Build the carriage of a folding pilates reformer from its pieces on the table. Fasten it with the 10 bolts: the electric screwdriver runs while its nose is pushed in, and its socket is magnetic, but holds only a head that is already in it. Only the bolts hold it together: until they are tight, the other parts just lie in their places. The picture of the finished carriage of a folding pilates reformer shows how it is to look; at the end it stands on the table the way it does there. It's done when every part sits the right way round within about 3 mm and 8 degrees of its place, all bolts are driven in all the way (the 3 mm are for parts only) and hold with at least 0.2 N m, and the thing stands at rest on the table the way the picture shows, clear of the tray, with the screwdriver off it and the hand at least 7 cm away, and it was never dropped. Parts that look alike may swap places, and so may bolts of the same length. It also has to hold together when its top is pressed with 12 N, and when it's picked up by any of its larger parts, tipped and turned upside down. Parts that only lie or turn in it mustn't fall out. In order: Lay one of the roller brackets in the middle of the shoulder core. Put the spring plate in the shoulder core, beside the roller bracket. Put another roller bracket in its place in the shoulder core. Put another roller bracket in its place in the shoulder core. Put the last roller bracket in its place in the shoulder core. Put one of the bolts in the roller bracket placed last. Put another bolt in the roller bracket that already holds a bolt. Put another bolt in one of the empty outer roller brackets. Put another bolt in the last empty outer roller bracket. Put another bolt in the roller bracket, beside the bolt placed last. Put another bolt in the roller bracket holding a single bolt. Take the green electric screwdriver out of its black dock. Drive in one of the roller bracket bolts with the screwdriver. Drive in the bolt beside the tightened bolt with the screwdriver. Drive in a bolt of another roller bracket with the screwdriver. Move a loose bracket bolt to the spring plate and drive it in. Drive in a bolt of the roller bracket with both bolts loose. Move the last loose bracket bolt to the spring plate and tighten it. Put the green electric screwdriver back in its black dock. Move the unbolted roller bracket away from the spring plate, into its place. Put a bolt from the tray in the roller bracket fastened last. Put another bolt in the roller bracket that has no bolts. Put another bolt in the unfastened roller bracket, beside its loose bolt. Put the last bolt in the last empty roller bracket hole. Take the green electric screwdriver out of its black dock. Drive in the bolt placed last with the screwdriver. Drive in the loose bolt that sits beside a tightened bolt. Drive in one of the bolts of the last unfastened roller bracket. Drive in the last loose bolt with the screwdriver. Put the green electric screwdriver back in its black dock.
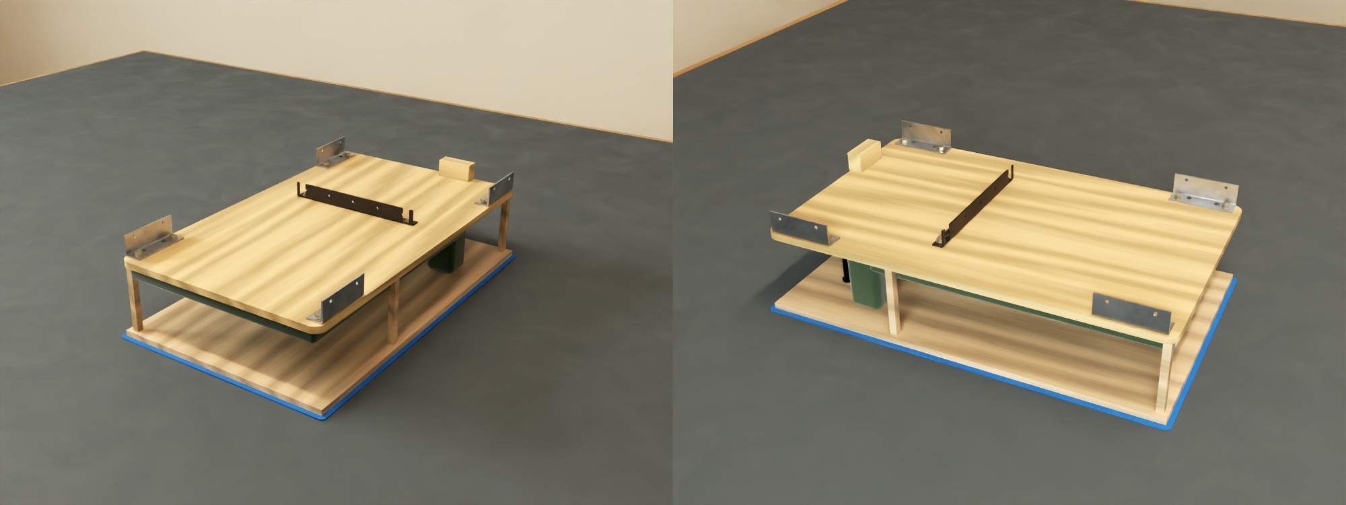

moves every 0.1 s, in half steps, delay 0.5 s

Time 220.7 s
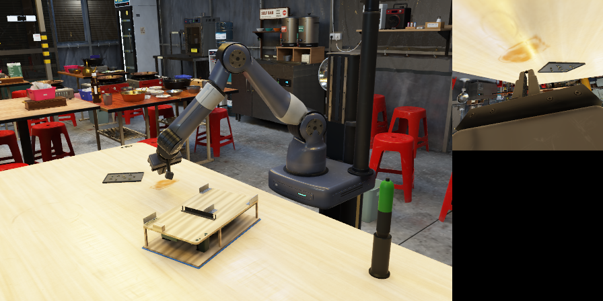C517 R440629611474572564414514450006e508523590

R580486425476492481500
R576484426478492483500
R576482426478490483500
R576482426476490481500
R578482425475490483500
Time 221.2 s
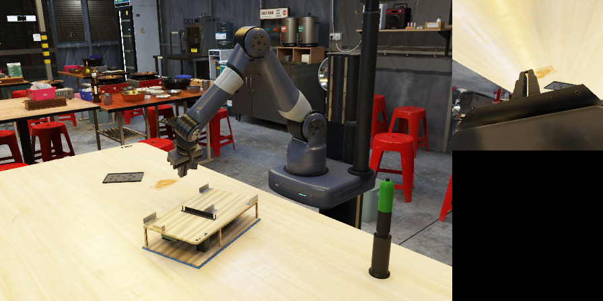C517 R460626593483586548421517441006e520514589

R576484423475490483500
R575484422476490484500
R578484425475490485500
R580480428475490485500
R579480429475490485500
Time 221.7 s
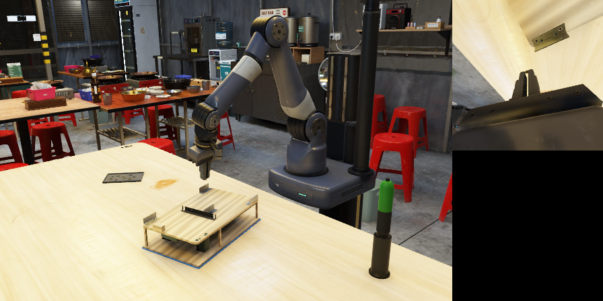C517 R483621571495596526431515430006e536505588

R575484428475490485500
R565492434478492488500
R549500450483494491500
R532508467489496494500
R516514482493498496500
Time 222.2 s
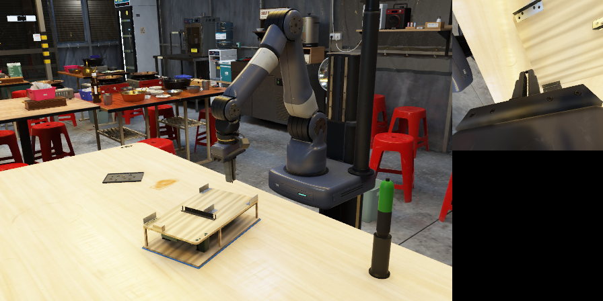C517 R503617552505600506439508422006e545501590

R506514492
R501510499
R501508501
hold
R499502501
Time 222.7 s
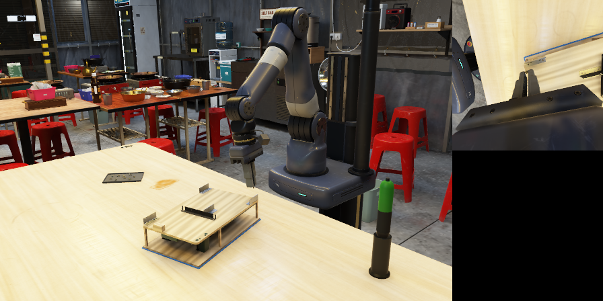C517 R516616539513599492444500417006e550500589

hold
hold
R500498500
hold
hold
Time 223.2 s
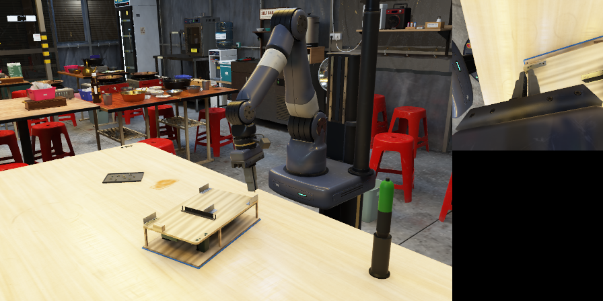C517 R517619538514599491444500417006e548501587

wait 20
R500502500
R500506500
R500508500
R501510501
R500510503
R499510501
R500510500499498499500
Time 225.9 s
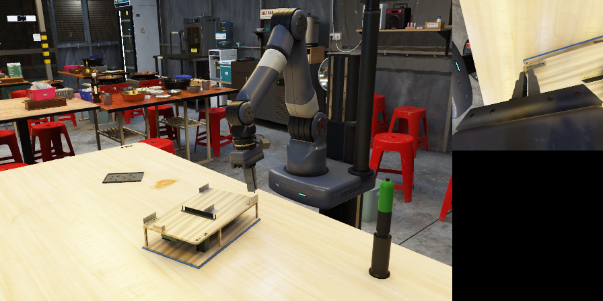C517 R517619538514599491444500417006e548501587

R500510500
R501508501
R501508501
R499508501
R499508501
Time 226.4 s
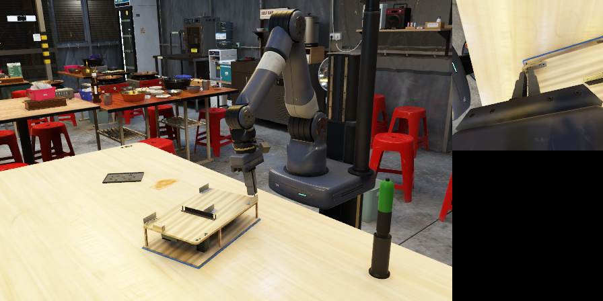C517 R517623538514598490445500417006e546502585

R499506501
R500504503
R500502503
R500500503
hold
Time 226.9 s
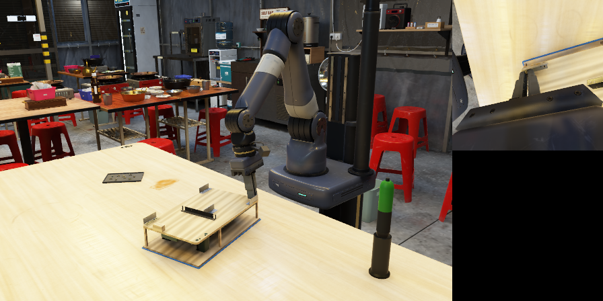C517 R517625538515598490445500417006e545503584

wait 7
R500502503
R500504506
hold
hold
hold
hold
hold
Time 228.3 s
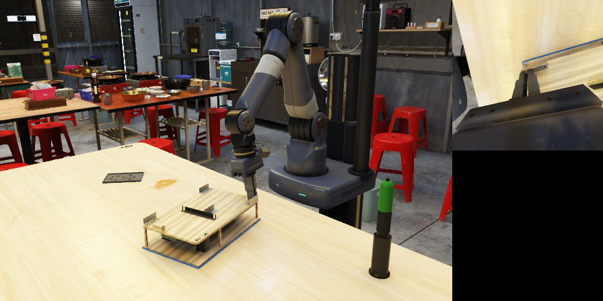C517 R517625538515598490445500417006e545503583

hold
hold
hold
hold
R500506503
R501506499
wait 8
R500504500
R500500500500500500515
R500500500500500500505
hold
hold
R501500501499500501504
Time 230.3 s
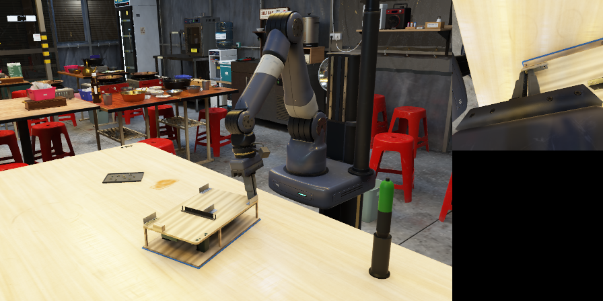C517 R517625538515598490445500417006e545503583

hold
hold
R499500501
hold
R499498501
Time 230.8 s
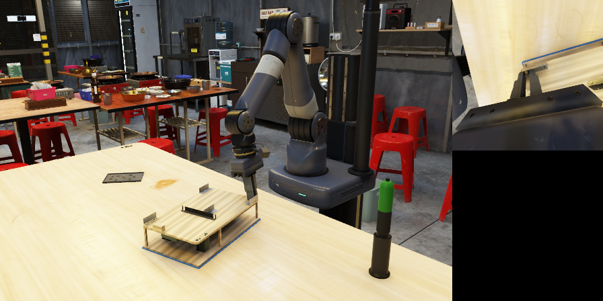C517 R517626537515598490445500417011e545503583

R499498504
R497494506500500500505
R497490506
R500492503500500500497
hold
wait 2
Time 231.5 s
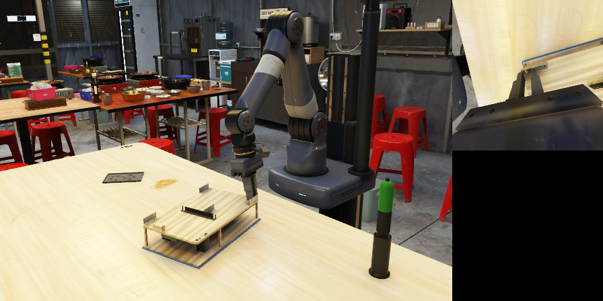C517 R516625538514598490445500417016e545503584

hold
hold
hold
hold
hold
hold
hold
hold
R499498501
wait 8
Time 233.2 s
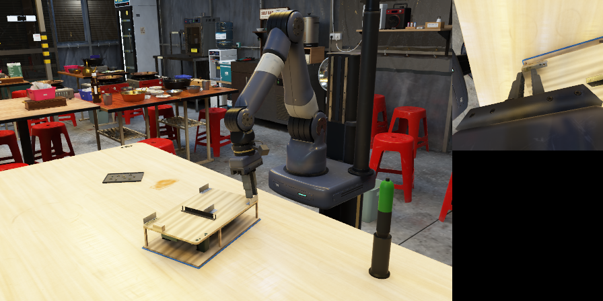C517 R516624538514598490445500417017e545503584

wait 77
R500496503
R500490503
R499484501
R490482510503502503500
R478482521506502506500
R460486536511502509500
R443492553515504513500
R431498564518504516500
R421500571520504517500
R420500572519506520500
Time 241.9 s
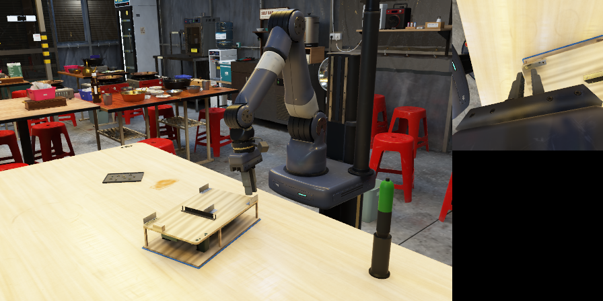C517 R515621539513599491444500417017e547502586

R420500575521506522500
R421498574521504522500
R418498577521504522500
R417496575521504522500
R417494572521504522500
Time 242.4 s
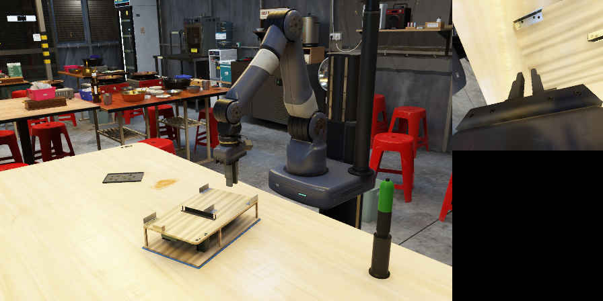C517 R497619555500600506441505420017e543502590

R417492572521506522500
R417494572521506522500
R417496575521504524500
R417496578521504524500
R421496577519504523500
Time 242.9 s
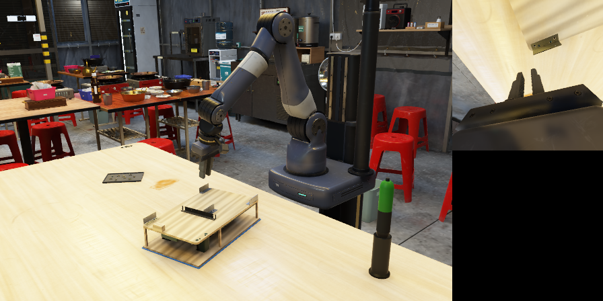C517 R475619576482595525436508424017e536504591

R424496574519502523500
R421496571519502523500
R418496571519504523500
R418494571518504524500
R420492572518502524500
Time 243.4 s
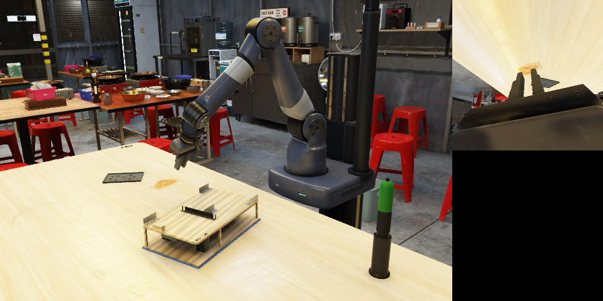C517 R452617596465583543430508429017e526509593

R418492574518502524500
R418492571518502524500
R421498565517502523500
R428508558517502520500
R444524546512500516500
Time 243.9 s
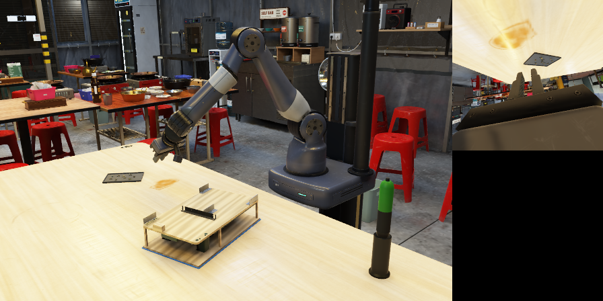C517 R432616614453568556427506432017e515515596

R464540532508500511500
R480556519504500507500
R493570507
R500566500
R501552499
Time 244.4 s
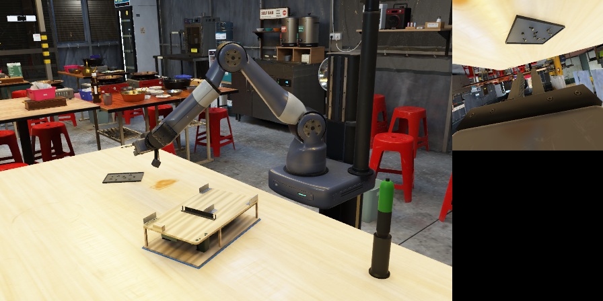C517 R411616633443547567424502434017e501527601

R503532500
R503518500
R503508500
R503502500
R503500500
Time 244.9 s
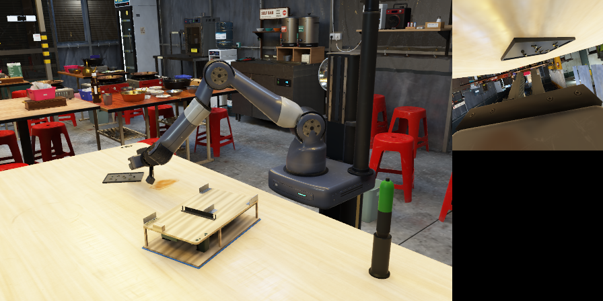C517 R405633637441542569424500435017e490542602

hold
hold
hold
hold
hold
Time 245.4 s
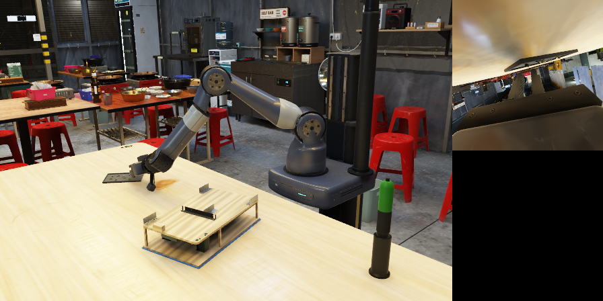C517 R405637637440542569424500435017e489544602

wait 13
R500500500500500500503
R500502500500508500500
R501504499500514500492
R500506497500518500500
R500508497501520501500
R500510500501514501500
R500510500
R501508499
R503506500
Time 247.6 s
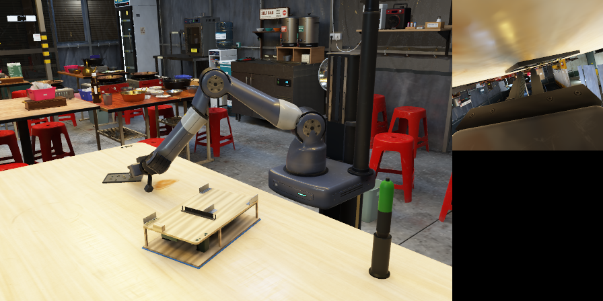C517 R405638637447542574419500442012e488547600

hold
hold
R503506500
hold
hold
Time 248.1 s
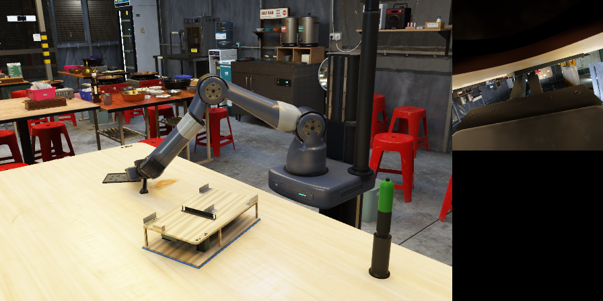C517 R405640637451541577415500447012e486551598

hold
hold
hold
hold
R503506503
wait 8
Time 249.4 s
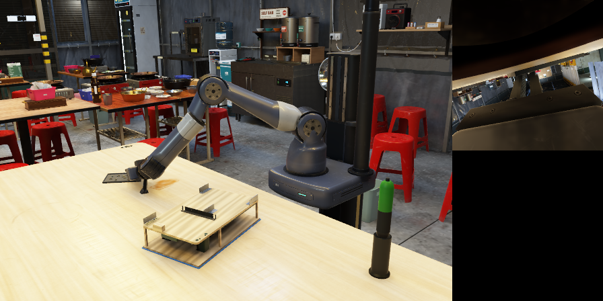C517 R405640637451540577415500447012e486551598

hold
R503506503
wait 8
R503506503499500499489
hold
hold
hold
hold
hold
hold
hold
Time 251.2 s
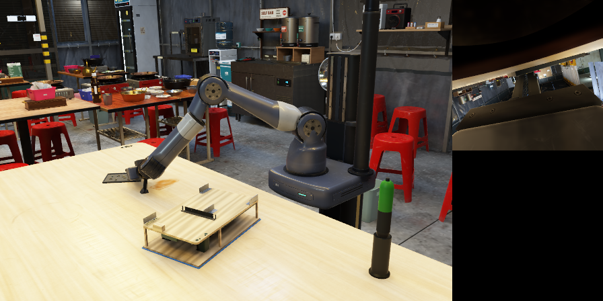C517 R405640637451540578415500447006e486551599

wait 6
R501500501
R501492501
R501472501
R503450500
R503436500
R503428500
R503424500
R506426497499500499500
R514436489496500496500
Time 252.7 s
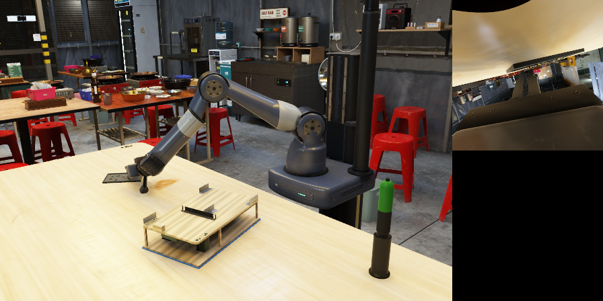C517 R405634637451541577415500447006e488547599

R526450475493500493500
R543468458490498487500
R562486446486498483500
R570498435483498480500
R572504430482496479500
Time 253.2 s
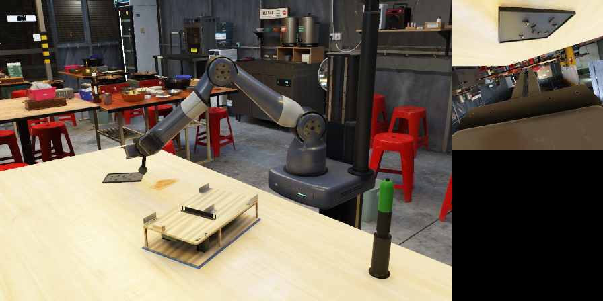C517 R406615636452543576416500446006e496533600

R573506426482496479500
R576506423481496480500
R578504425481496480500
R580502425482496479500
R579502426481496477500
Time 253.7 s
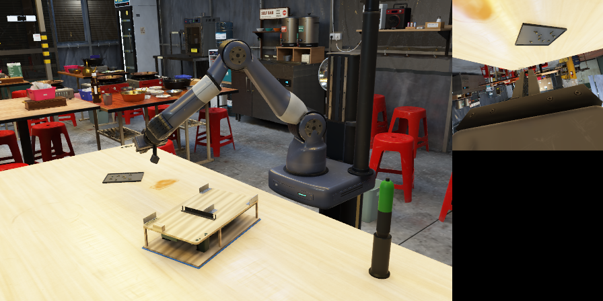C517 R420612622457557570417506444006e506523596

R579504426479494478500
R575506428481494480500
R573508426481494480500
R570508426478494480500
R570506423478494480500
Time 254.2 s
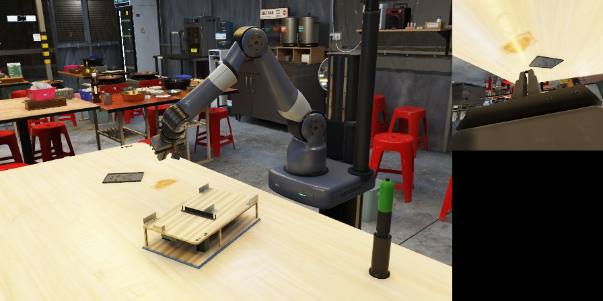C517 R443613599468577555422512438006e521512591

R573506423479494481500
R579506426479494481500
R579502429479494481500
R579498432479492481500
R579498432479492481500
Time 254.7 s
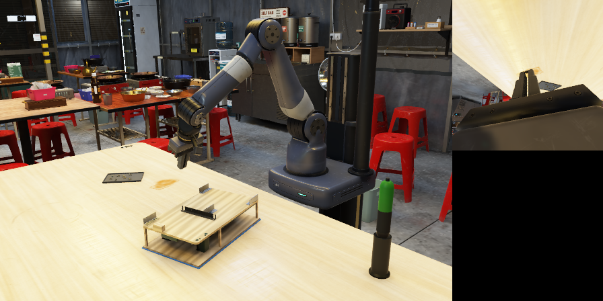C517 R463614578480591537429513431006e531507588

R580500428476494481500
R578500425476494481500
R573496426478492483500
R568498429479492484500
R568502429478494486500
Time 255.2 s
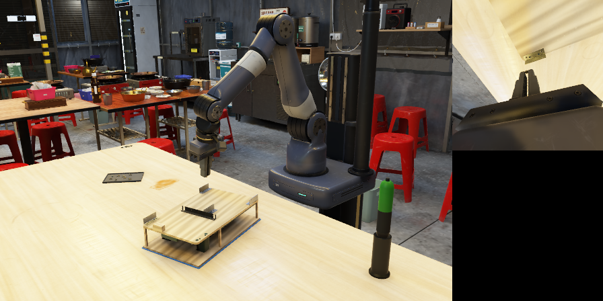C517 R482615561492598520435511425006e538504587

R559508440479494487500
R546510455485496490500
R529512469490498493500
R514514483
R504514493
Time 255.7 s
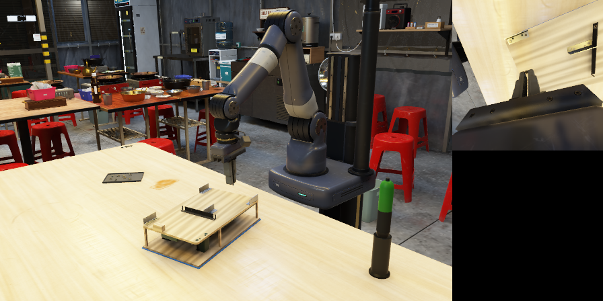C517 R503614540507600501442504419006e544502586

R500512497
R500506500
R500504500
hold
hold
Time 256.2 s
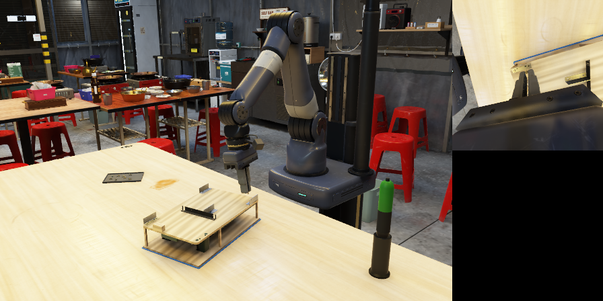C517 R512618531514599491444500417006e545503583

hold
hold
hold
hold
hold
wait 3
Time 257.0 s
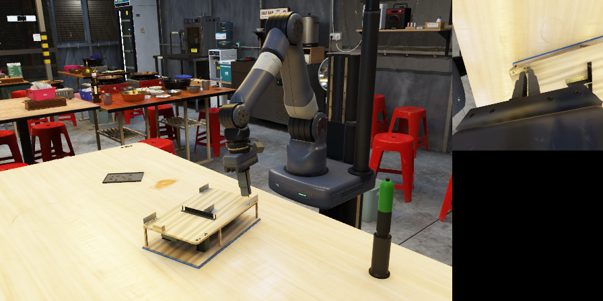C517 R512619530514599491444500417006e544504582

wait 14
R500500500
R501502499
R501506499
R500508500
R499510501
R500510503
R501510501
R500508500
R500508500
R500510503
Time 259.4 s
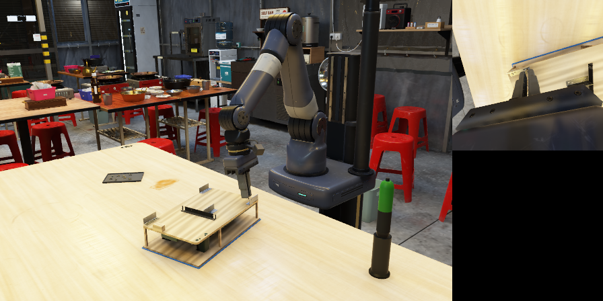C517 R512621530513599491444500417006e544504581

R500510503
R500508503
R501506501
R501504501
R501500501
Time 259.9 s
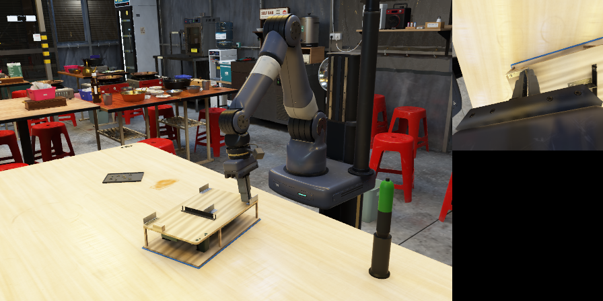C517 R512624530513599491444500417006e542505579

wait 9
R500500503
R497502503
R497504503
hold
hold
hold
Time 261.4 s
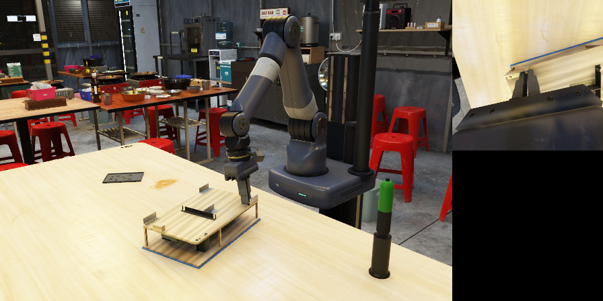C517 R512625530513599491444500417006e542506579

R497502503500498500500
hold
hold
hold
hold
hold
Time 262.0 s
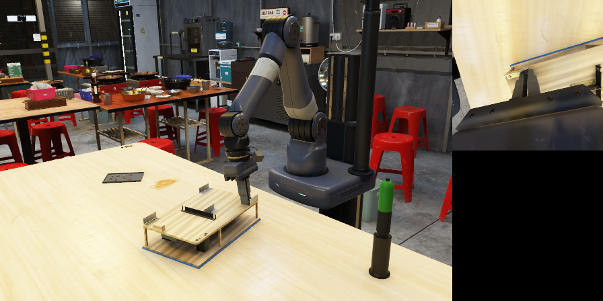C517 R511626530514599491444500417006e541506578

hold
R501502501
R503504500
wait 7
R503502500
R501500501
R500500500500500500514
R500498500500500500505
hold
hold
R499500501500500500504
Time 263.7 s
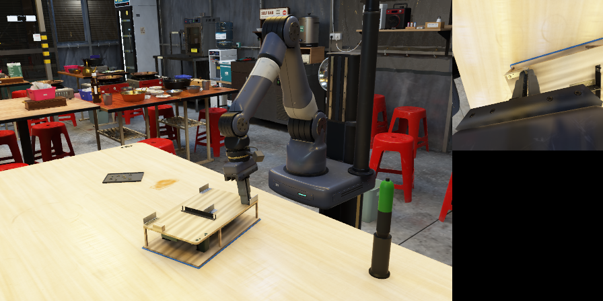C517 R511626530514599491445500417006e541506578

hold
R500498503499500499504
hold
R497496503
R497492503
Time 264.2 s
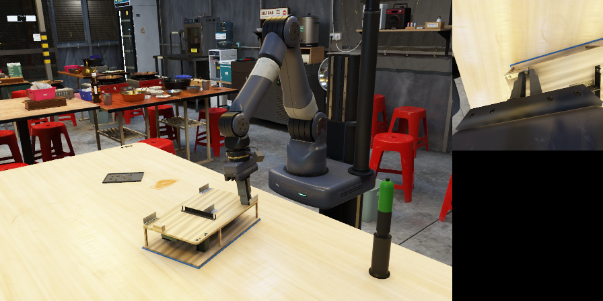C517 R511625530514599491445500417011e541506578

R499490501
R499492501
hold
hold
hold
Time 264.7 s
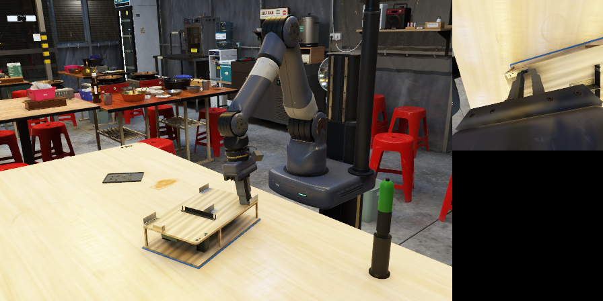C517 R511625530514599491445500417018e541506579

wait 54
R500498500
R500494500
R501490501
R501484501
R497482506501506501500
R490482513500514503500
R478484521499524501500
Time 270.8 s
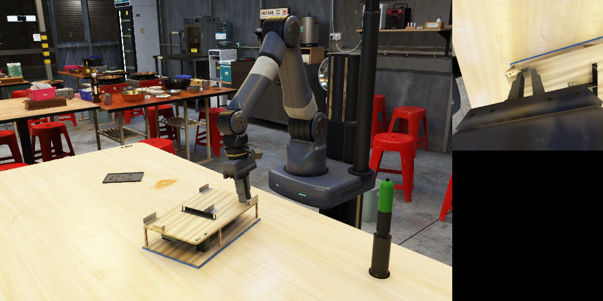C517 R511624530514599491445500417018e542506579

R467488529499536501500
R460494536497546503500
R456498540497552503500
R453498546496556501500
R453498549494558503500
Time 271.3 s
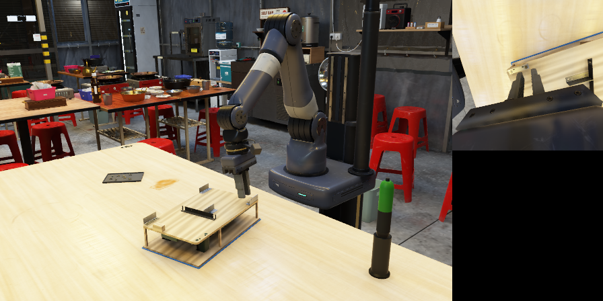C517 R510620531513599490441500420018e544504582

R454498547493558501500
R454500545492556500500
R453502543492556500500
R451500545490556498500
R451500545489556497500
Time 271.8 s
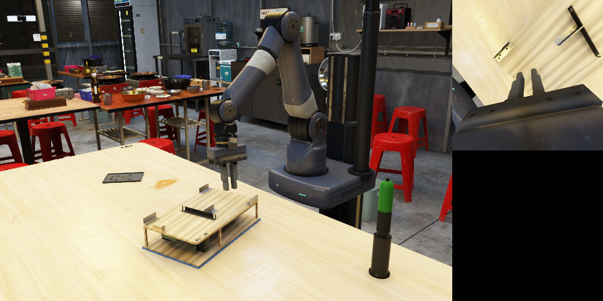C517 R499618541506598483412497453018e543502589

R453500546487556496500
R454500545486554494500
R453500546485554493500
R453500543485554493500
R453498543485554493500
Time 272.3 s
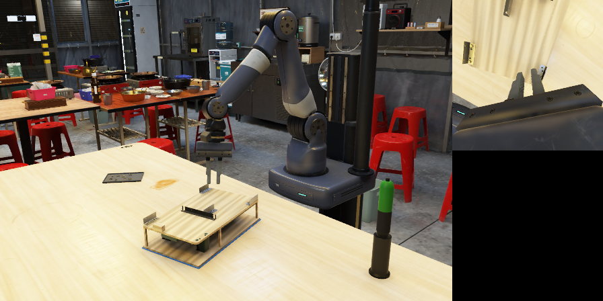C517 R486618553494596474400496506018e541501595

R453498543483554491500
R450498543479554490500
R448498544479552490500
R451498545479550490500
R453498546478550488500
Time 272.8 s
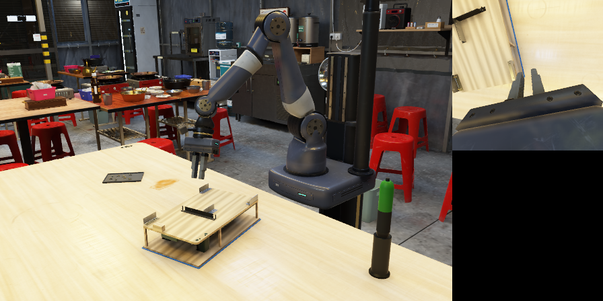C517 R471619567483592466420508559018e536502602

R454496545476550487500
R456496543475550485500
R454494542475548485500
R453494543473548484500
R453496543473546484500
